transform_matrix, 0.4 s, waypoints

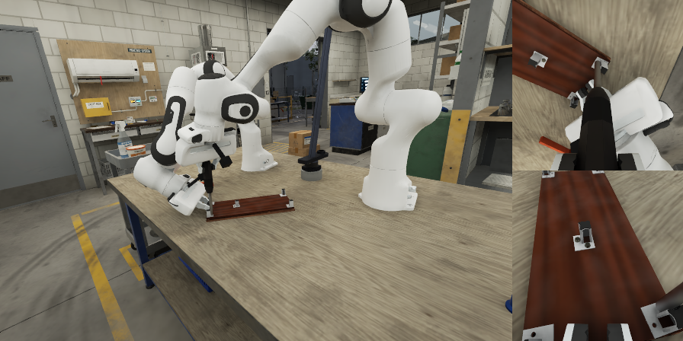R 534 -72 790, -58 59 -56, 71 71 1, 14. L 551 -6 952, 1 -30 -96, 100 1 1, 29. Camera 923 667 1168, -62 -72 -30, -74 67 -7
right matrix: -0.401 0.707 -0.583 0.534 0.394 0.707 0.587 -0.072 0.827 0.005 -0.562 0.790; gripper: 0.014
left matrix: -0.004 1.000 0.012 0.551 0.955 0.007 -0.295 -0.006 -0.295 0.010 -0.955 0.952; gripper: 0.029

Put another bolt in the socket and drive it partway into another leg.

right matrix: -0.400 0.707 -0.583 0.532 0.396 0.708 0.586 -0.072 0.827 0.004 -0.563 0.786
left matrix: 0.001 1.000 0.015 0.551 0.957 0.003 -0.289 -0.005 -0.290 0.014 -0.957 0.953; gripper: 0.000
